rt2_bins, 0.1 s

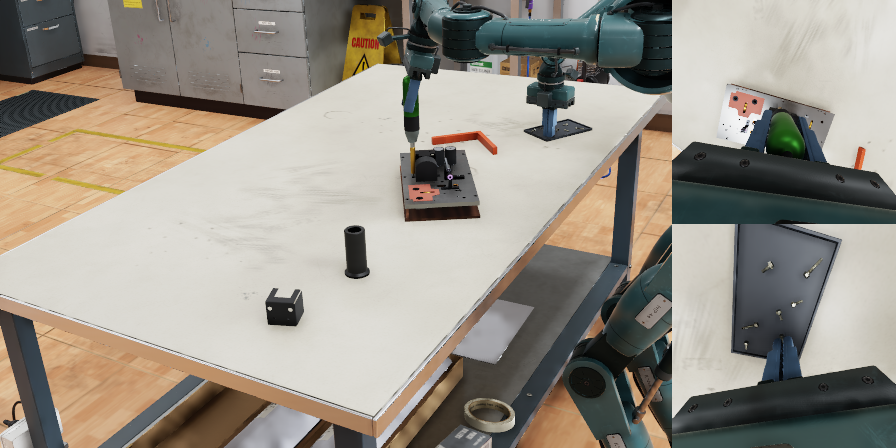R 437 -395 15, 0 0 -100, -100 10 0, 2. L 591 71 211, 21 14 -97, 56 -83 0, 34. Base. Camera -280 1661 776, 51 -75 -42, -84 -53 -7

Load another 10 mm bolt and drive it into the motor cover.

0 128 128 128 128 128 128 255 129 128 127 128 128 128 255 128 128 128
